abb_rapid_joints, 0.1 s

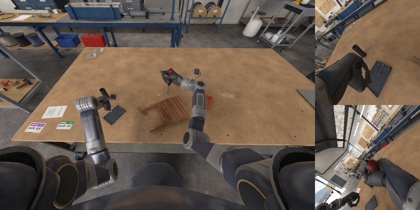R joints -11 38 27 59 77 -78 2, 599 -13 283, -23 97 4, 97 23 5, 0, tips 35 65 102, 20 38 68, 5 37 68, -9 32 64, -22 31 61. L joints 17 13 1 104 2 -80 6, 490 314 120, 4 -9 -100, -93 -37 0, 0, tips 18 -41 106, 19 -53 108, 7 -45 62, -10 -43 56, -22 -41 51. Torso joints 608. Base. Head 0 55. Camera 106 0 698, 57 0 -82, 0 -100 0
T_ROB_R: MoveAbsJ [-10.6,37.5,26.8,59.1,76.7,-78.2,1.7], vmax, fine, tool0;
T_ROB_R: g_MoveTo 0.0;
T_ROB_R: Set_thumb [35.0,65.3,101.9];
T_ROB_R: Set_index [20.0,38.1,68.2];
T_ROB_R: Set_middle [5.2,36.7,68.1];
T_ROB_R: Set_ring [-8.7,31.9,64.0];
T_ROB_R: Set_little [-21.6,30.6,61.4];
T_ROB_L: MoveAbsJ [17.3,12.7,1.0,104.5,2.4,-79.7,5.7], vmax, fine, tool0;
T_ROB_L: g_MoveTo 0.0;
T_ROB_L: Set_thumb [17.7,-40.5,105.8];
T_ROB_L: Set_index [18.9,-53.2,107.6];
T_ROB_L: Set_middle [6.8,-45.1,62.4];
T_ROB_L: Set_ring [-9.9,-42.7,55.7];
T_ROB_L: Set_little [-21.6,-41.4,51.3];
Set_torso [607.9];
Set_base [0.0,0.0,0.0];
Set_head [-0.1,54.9];

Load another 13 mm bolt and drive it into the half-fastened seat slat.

T_ROB_R: MoveAbsJ [-10.5,37.5,26.7,59.3,76.5,-78.2,1.8], vmax, fine, tool0;
T_ROB_R: Set_thumb [33.0,70.3,99.5];
T_ROB_R: Set_index [21.2,46.0,55.3];
T_ROB_R: Set_middle [5.4,42.7,57.2];
T_ROB_R: Set_ring [-9.4,41.0,54.2];
T_ROB_R: Set_little [-21.8,39.7,48.1];
T_ROB_L: MoveAbsJ [19.3,14.4,1.7,103.6,9.7,-81.9,-4.2], vmax, fine, tool0;
T_ROB_L: Set_thumb [17.8,-45.4,103.6];
T_ROB_L: Set_index [20.1,-49.6,105.5];
T_ROB_L: Set_middle [6.8,-44.8,62.6];
T_ROB_L: Set_ring [-10.0,-43.0,55.3];
T_ROB_L: Set_little [-21.2,-41.4,51.3];
